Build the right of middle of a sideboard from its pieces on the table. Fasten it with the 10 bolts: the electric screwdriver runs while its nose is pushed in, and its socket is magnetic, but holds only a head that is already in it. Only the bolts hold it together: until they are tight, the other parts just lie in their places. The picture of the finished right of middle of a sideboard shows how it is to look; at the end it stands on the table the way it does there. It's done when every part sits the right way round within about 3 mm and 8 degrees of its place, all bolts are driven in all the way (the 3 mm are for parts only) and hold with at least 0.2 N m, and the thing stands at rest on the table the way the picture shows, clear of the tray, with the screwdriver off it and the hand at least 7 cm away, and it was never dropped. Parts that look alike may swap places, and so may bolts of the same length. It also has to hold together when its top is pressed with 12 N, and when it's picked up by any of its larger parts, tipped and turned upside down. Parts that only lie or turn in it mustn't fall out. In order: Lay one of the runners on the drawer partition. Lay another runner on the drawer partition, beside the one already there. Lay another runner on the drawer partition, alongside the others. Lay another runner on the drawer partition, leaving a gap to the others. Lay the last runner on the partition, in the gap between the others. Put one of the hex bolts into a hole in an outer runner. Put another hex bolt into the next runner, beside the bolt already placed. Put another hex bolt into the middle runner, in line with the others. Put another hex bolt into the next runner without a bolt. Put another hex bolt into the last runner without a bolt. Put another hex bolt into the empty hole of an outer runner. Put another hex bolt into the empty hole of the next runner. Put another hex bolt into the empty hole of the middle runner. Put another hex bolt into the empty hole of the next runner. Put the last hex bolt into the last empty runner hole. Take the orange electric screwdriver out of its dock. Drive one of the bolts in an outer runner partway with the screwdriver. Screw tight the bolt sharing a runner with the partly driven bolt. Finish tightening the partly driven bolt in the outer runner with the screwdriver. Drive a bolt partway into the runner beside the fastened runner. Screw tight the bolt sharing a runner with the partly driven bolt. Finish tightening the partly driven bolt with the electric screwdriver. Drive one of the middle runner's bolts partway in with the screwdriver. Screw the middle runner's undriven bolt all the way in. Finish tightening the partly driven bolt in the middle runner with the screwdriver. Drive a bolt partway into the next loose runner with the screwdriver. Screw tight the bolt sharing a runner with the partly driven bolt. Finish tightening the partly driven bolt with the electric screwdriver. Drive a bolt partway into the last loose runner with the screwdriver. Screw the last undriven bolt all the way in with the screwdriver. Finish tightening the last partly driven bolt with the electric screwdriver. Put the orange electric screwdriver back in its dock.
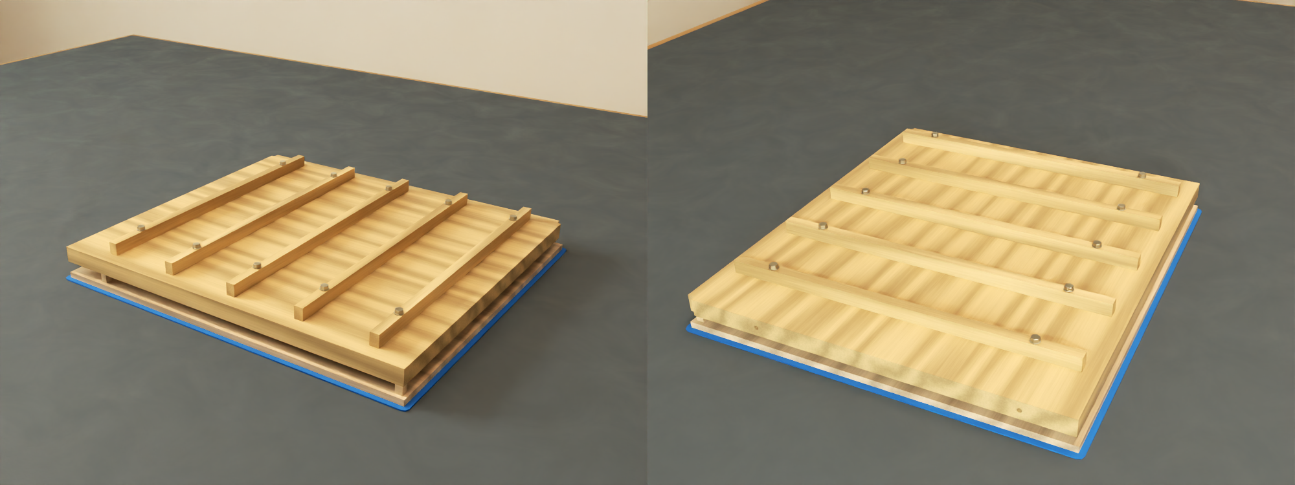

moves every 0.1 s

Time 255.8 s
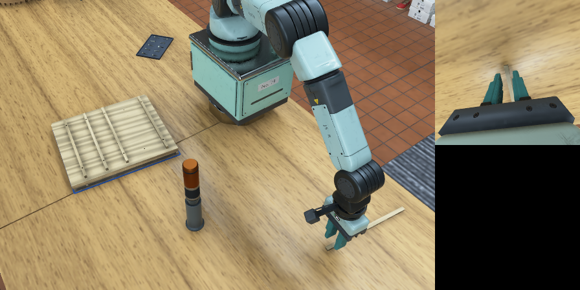C547 R570726382500600501454499589024e538612434

R500502500
hold
hold
R500500500500499500500
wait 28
R500501500
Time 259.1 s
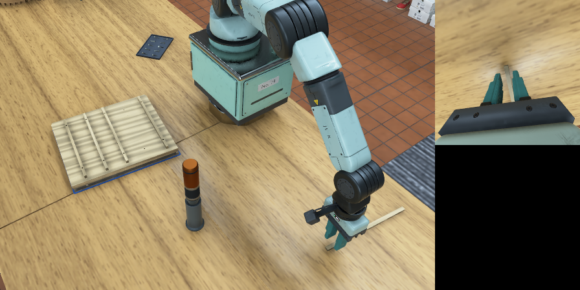C547 R570726382500600501453499588024e538613434

R500503500
R500505500
R500506500
R500505499
R500505499
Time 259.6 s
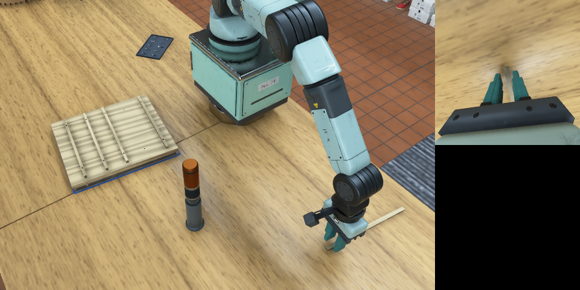C547 R570728382500600501453499588024e539615434

R500505500
R500506500
R500506500
R499505501
R499504501
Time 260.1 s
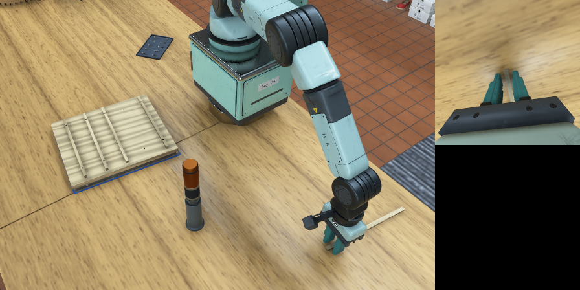C547 R570731382500600501453499588024e539617433

R500502500
hold
hold
R500500500500500500476
hold
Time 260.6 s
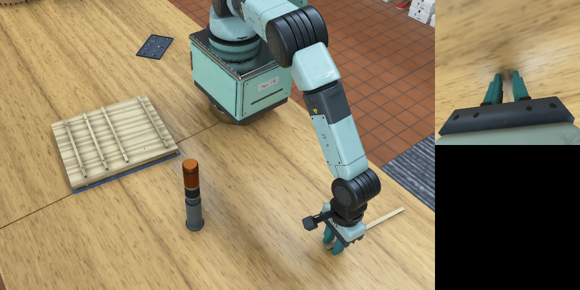C547 R570732382500600501453499588023e539617433

hold
hold
hold
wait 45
R500498500
R499489501500501499500
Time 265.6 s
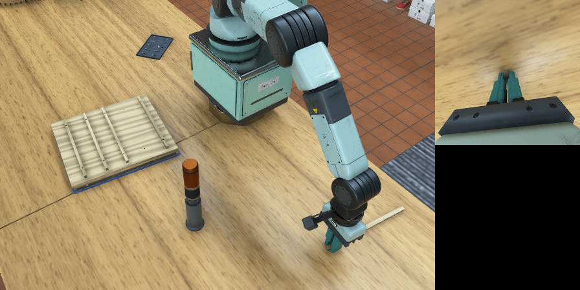C547 R569731382500600501453499588010e539617433

R497480503
R486479512502504497500
R474482522504508495500
R466487530504510494500
R462490535505511493500e463468506
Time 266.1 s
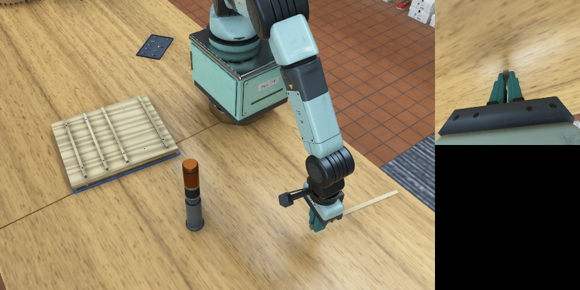C547 R558722393508600504465499594010e528602435

R461492536506512493500
R461493534506512493500
R461494533506511493500
R461494533507511493500
R460495534507512494500
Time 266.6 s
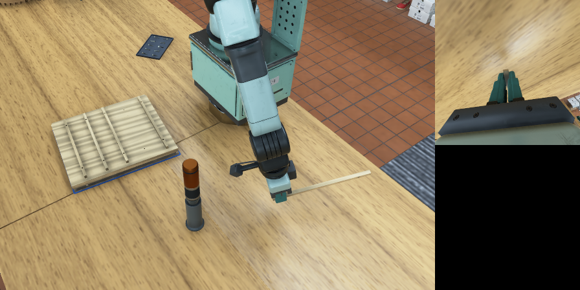C547 R537718411523597512485492599010e504591439

R460496535507512494500
R460495535508511494500
R461495534508510494500
R460497536508511494500
R463498535508511494500
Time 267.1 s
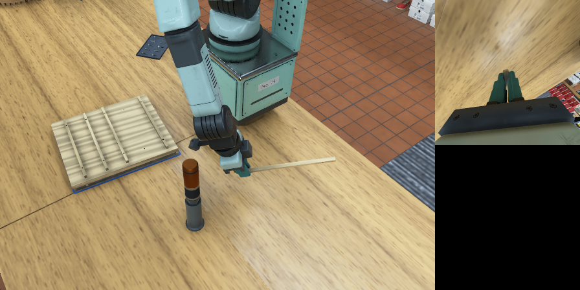C547 R515716431536591518505479598010e478589449

R461498536509511495500e460500523
R463497534509510495500
R461497536510510495500
R459497537510510495500
R460497536510510495500
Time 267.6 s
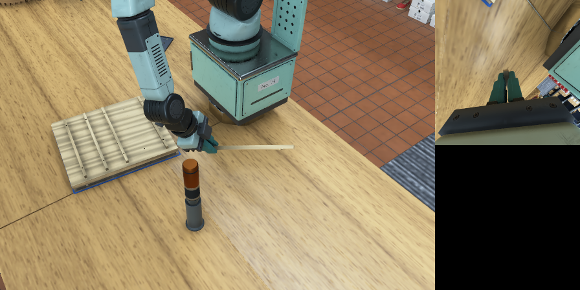C547 R495714450549584524520462590010e457589463

R460498534510509495500e475504525
R459499535510509496500
R460500536511509496500
R460501536511509496500
R460500536511509496500
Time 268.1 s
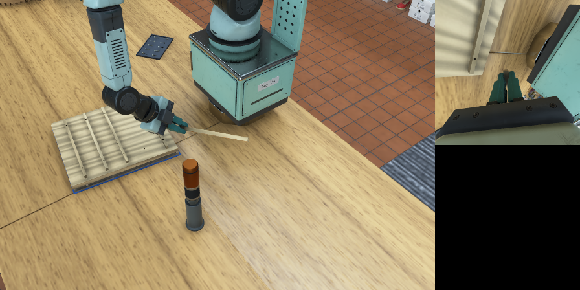C547 R473714469561573530531443576010e444593477

R460500534511508496500
R459501534512508496500
R460501533512507497500
R461501533512507497500e487517510
R461502532512507497500
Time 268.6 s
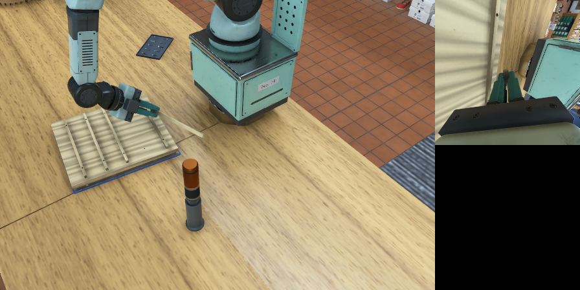C547 R451714488571562535537426557010e435601486

R461503533512507497500
R460503535513506497500
R460504535513506497500
R460505534513506497500
R460506534513505497500
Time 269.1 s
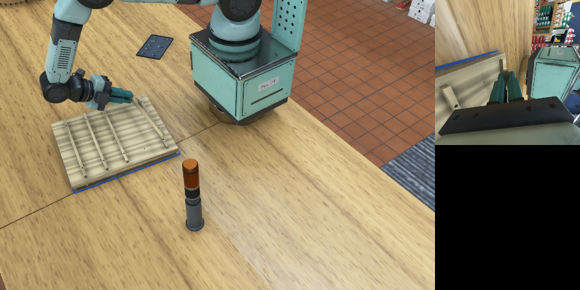C547 R429716507579548539537413533010e427616493

R464506531512504497500
R470506527510504498500
R478511520507503499500
R487516511504501499500
R494516506
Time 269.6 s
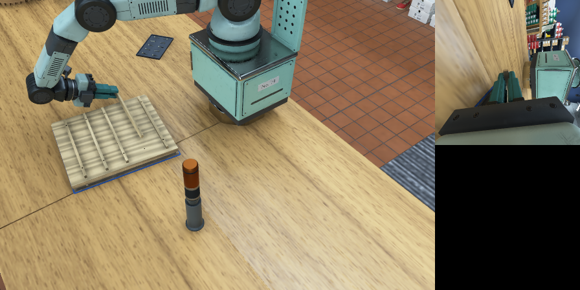C547 R417722518582540540535408518010e423635499

R499512502
R501506500
hold
R500501500501500501500
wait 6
R500500500500500501515
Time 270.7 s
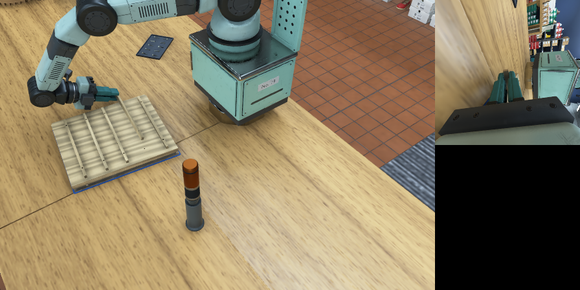C547 R417724518582540541535408519010e422639499

R500500500500500501512
hold
R500500500501500500500
hold
hold
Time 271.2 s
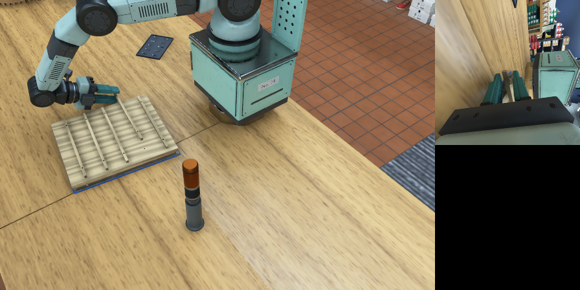C547 R417724518582540541536408518025e422638499

hold
R500500500500500500507
R500500500500500500514
hold
R500500500500500500490
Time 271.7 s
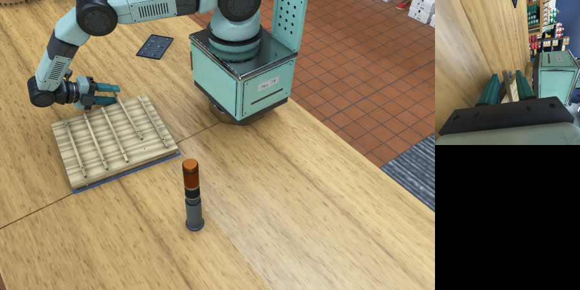C547 R417724518582540541536408518036e422638499

hold
hold
hold
hold
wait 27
R498499499
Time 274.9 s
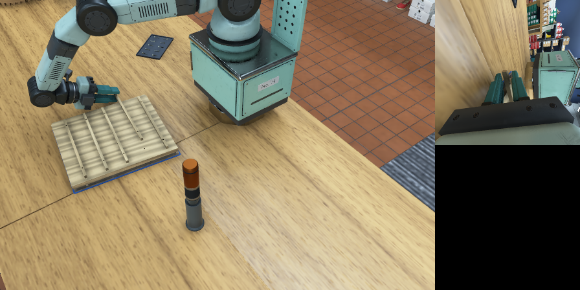C547 R417724518582540541536408518022e422638499

R493496496
R489491492499500501500
R496483491497500506500
R505478491494500511505e505445493
R510481488491500517500
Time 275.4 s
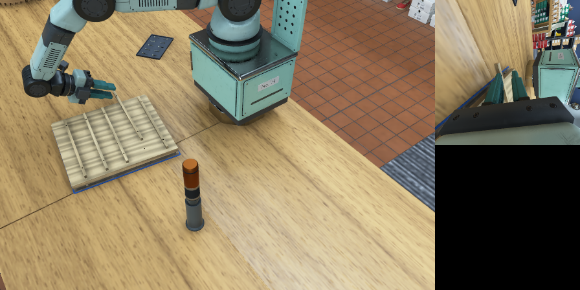C547 R416717514576552538546415524024e423627497

R512486485489500521500
R513490484488500522497
R512492485489500522500
R511494484488500523500
R511497483488500523500
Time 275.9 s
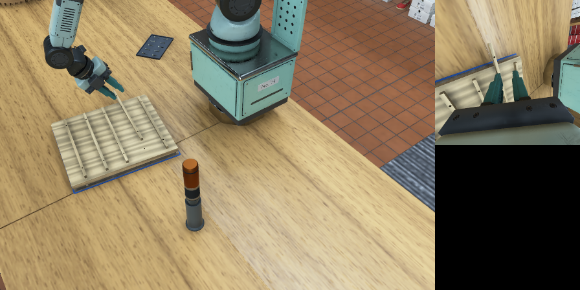C547 R422712505547585523576447539024e434593498

R510500484488500522500
R511501483488500522500
R510503484489501520500
R509506484490500519500
R507507488492500517500
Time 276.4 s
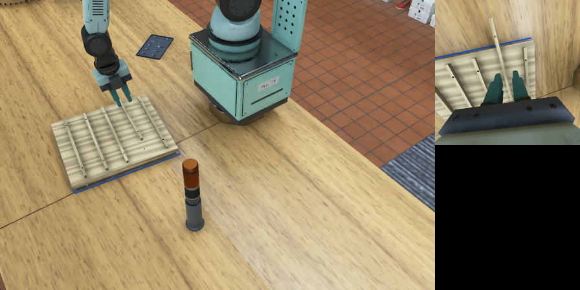C547 R428714497512599505588487545024e444578500

R505506491493500513500
R504508494495500508500
R502510497498500504500
R501508499
R499504500
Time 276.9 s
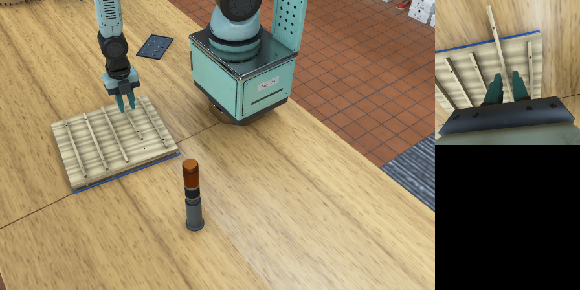C547 R429718495501600500589500545024e444579499

hold
hold
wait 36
R500501499
R500503499
R500504500500499500500
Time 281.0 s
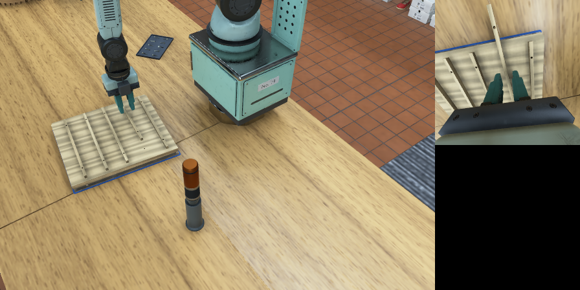C547 R429719495501600500589499545024e443580499

R500505500
R500505500
R500505499
R500504499500499500500
R499504500
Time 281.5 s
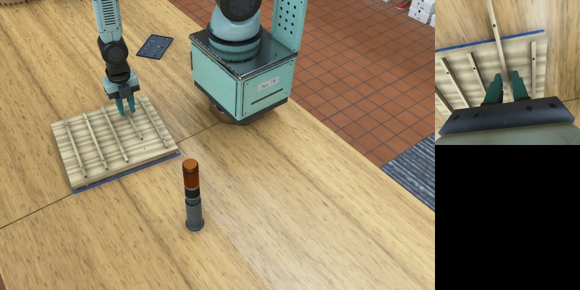C547 R429722494501600500588499547024e441582498

R499505500
R499505500500499500500
R499504500
R499504500
R500504499
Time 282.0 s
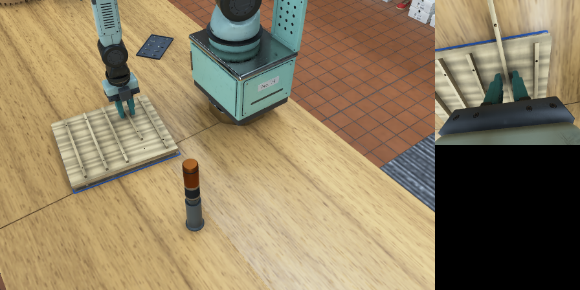C547 R428724494501600500588499548024e440584498

hold
hold
R500500501500500500497
hold
hold
R500500500500500500497
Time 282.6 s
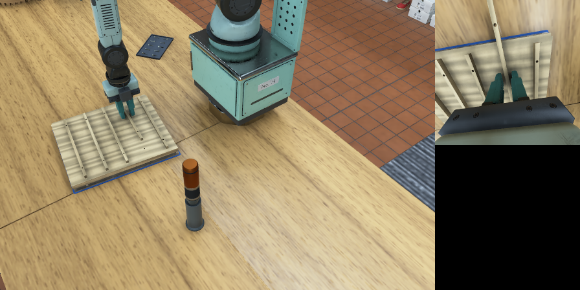C547 R429725494501600500588499548018e439585497

hold
R500500500500500500497
hold
R500500500500500500497
hold
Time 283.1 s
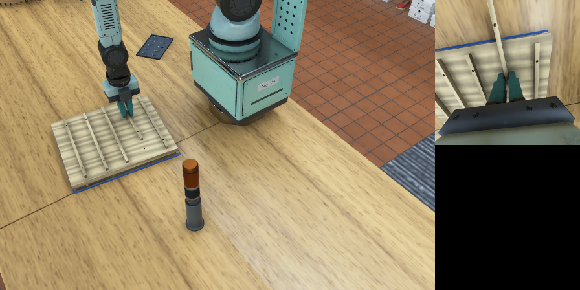C547 R429725494501600500588499548012e439585497

R500500500500500500497
hold
R500500500500500500497
hold
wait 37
R502497497
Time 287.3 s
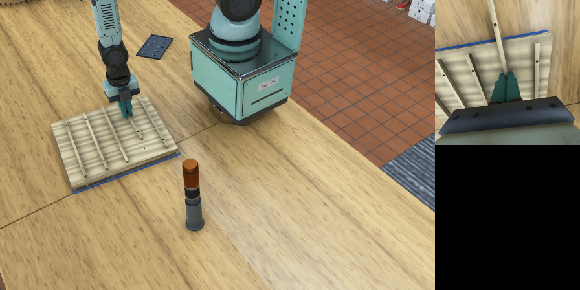C547 R428725494501600500588499548006e439585497

R504492492
R508492484500501500500
R511496477500502500500
R513500474
R512501476500501500500
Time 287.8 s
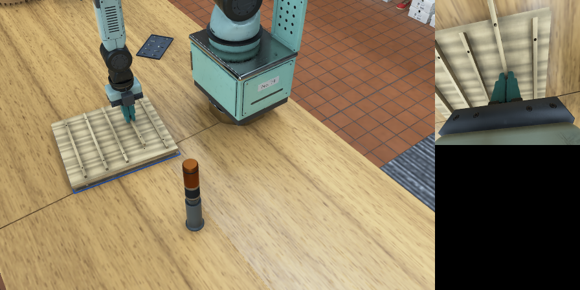C547 R433722485501600500589500546006e444583489

R509503482500501500500
R505505489
R502506495
hold
R500503500
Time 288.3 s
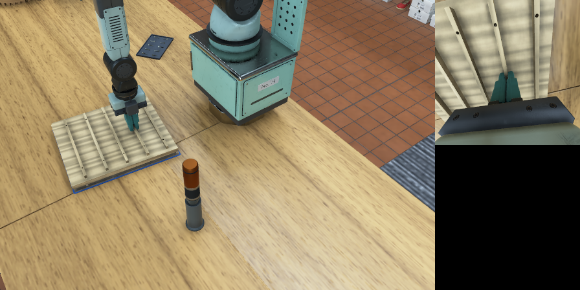C547 R436724480501600500589499545006e445585484

hold
R500502500
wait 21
R500501500500500500508
hold
hold
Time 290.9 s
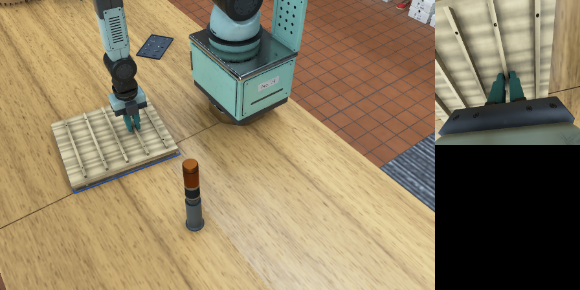C547 R436725480501600500589499545014e445585484

hold
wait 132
R500494502500502499500
R501485505500503499500
R502482515499508497500
R503485528499516494513
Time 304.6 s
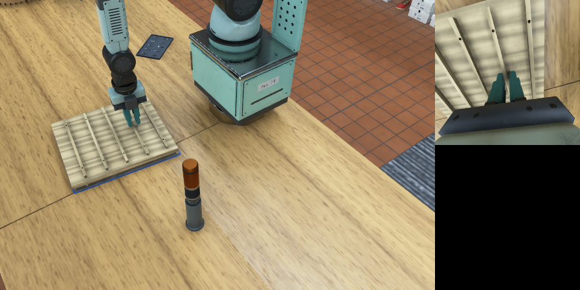C547 R436720483503600499592498540014e446580489

R504489539500521491500
R504491546500524489500
R504493547501525489500e493497544
R503495546502526489500
R503496545503525489500
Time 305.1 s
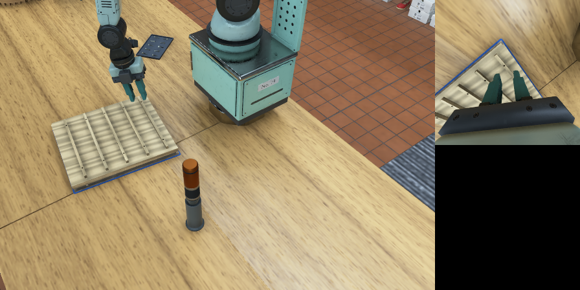C547 R438715506520598495598480497027e442578512

R504496546504525489500
R504497546505524489500
R504497546506524488500
R503498546507523488500e492511513
R503499547508523488500
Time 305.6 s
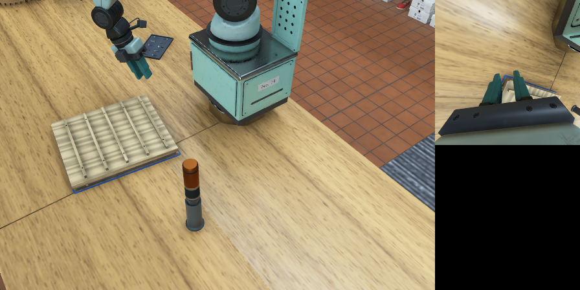C547 R440713530537592491580463453027e440581525

R503500548509523487500
R503501548509522487500
R503503546510522488500
R504503545511522487500
R504504544512520487500
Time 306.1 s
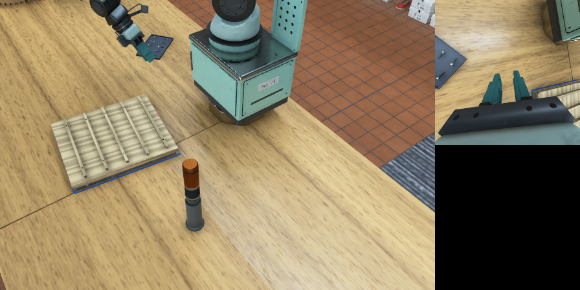C547 R442714556554583487543460419027e433593533

R504504546513520487500
R504505546514520487500
R503507546514519487500
R502509544514517487500
R502510543515516487500
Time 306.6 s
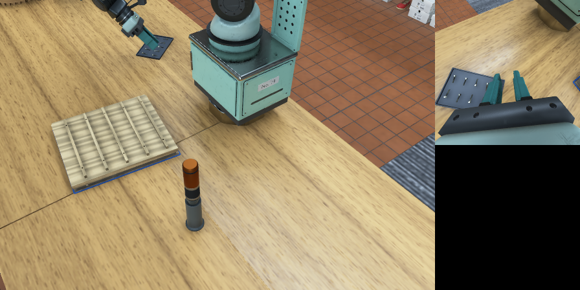C547 R444717580568571484501477403027e427612543

R502509539514514488500
R503507535512513490500e499539517
R503507525509509493500
R502509515507505495500
R501508508504503497500
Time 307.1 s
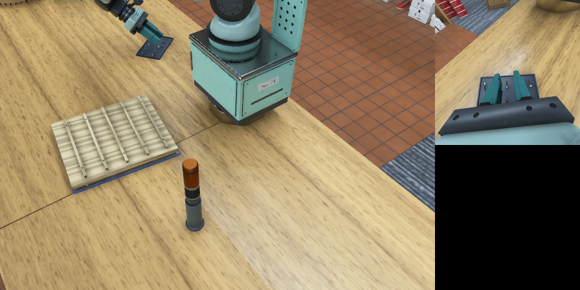C547 R445722596576562483479498402027e426631551

R500506503
R500504501
hold
R500500500
hold
hold
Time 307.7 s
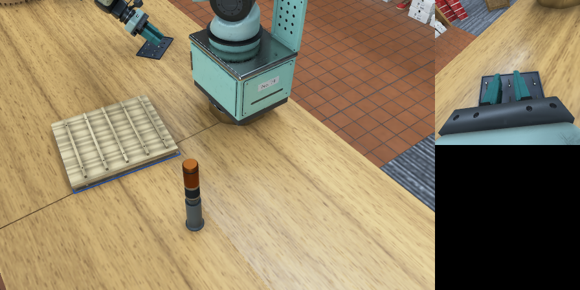C547 R446723597577562482478500403027e427633552

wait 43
R500500500500500500483
R500501500
R500503500
R500505500
R500505500
R500505500
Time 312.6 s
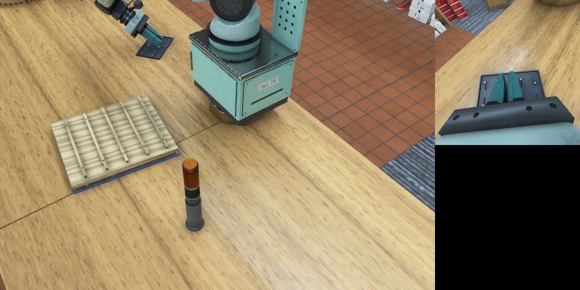C547 R445725597577562482478500403010e427634552

R501505501
R501505501
R500504500
R499504500
R499505500
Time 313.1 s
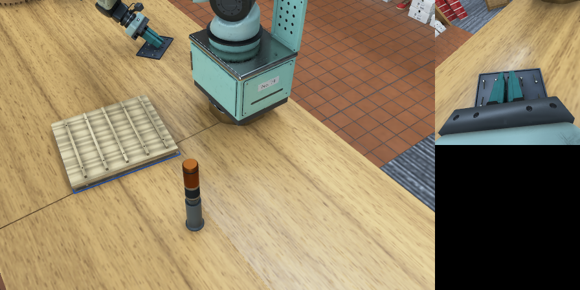C547 R446727597577562482478500403010e427636553

hold
hold
R501500500500501500490
hold
hold
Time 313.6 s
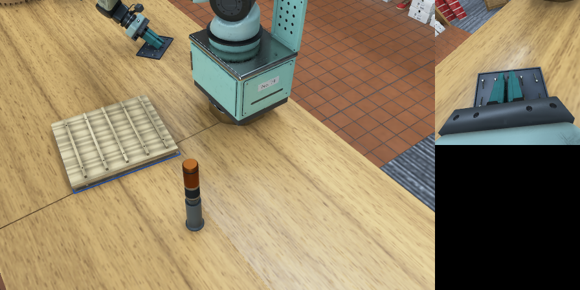C547 R446728597576562482477500403007e427637554

hold
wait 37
R499495498
R499486494499499502500
R497481483498499505500
R493483469497498508500
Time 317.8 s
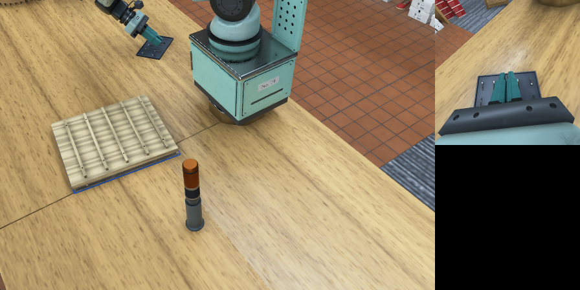C547 R445724594574564481478498403006e426630551

R491486457496497511500
R489488451496497513500
R488488447495497514500
R487490447495497514500
R487491449496496514500
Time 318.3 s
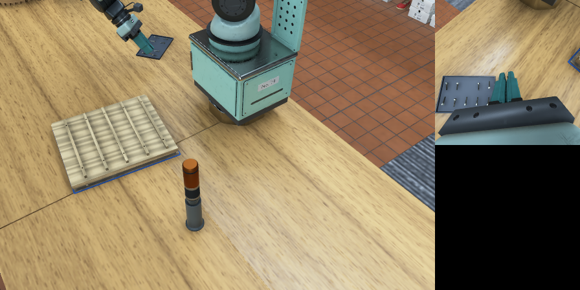C547 R439717568558579480486486402006e427606535

R486491448496496514500e511464473
R487491447496496514500
R488492447496496514500
R489493448496495514500
R488494446497495515500
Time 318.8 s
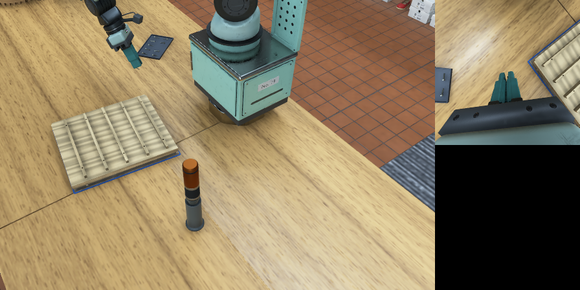C547 R432713540538590479499477403006e435588523

R488495446497495515500
R488494447497495515500
R488494448498495514500
R487495447498495514500
R487497447498495515500
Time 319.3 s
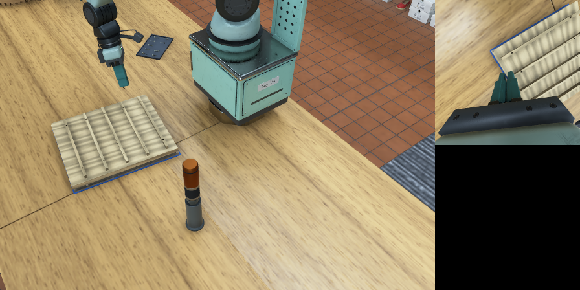C547 R425710511514597478515476404006e443577514

R488498448498495515500
R488499448499495515500
R487501448499495515500
R488502446499495515500
R489501445500495515500
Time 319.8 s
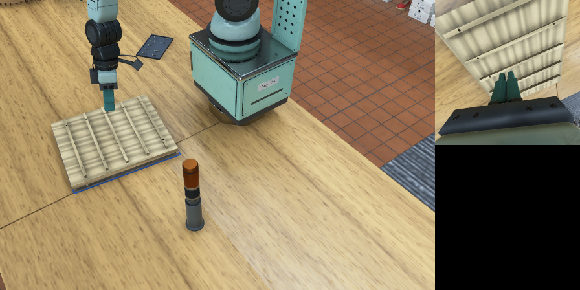C547 R419711482489597477530481407006e443576515

R489501446500495515500
R489503444500495515500e481525494
R488506445500495515500
R487508447501495515500
R488508451501496514500
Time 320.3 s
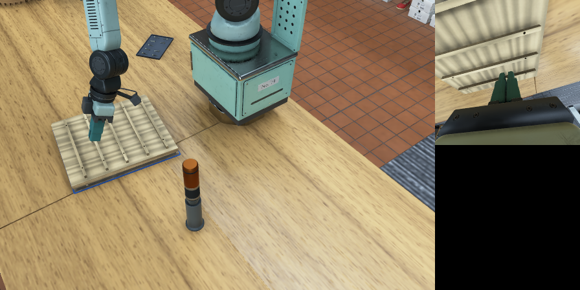C547 R412713453466591477543493410006e435588507

R490506459501497512500
R492507471501497509500
R495510482501498505500
R497510491500499503500
R499507497e495510501
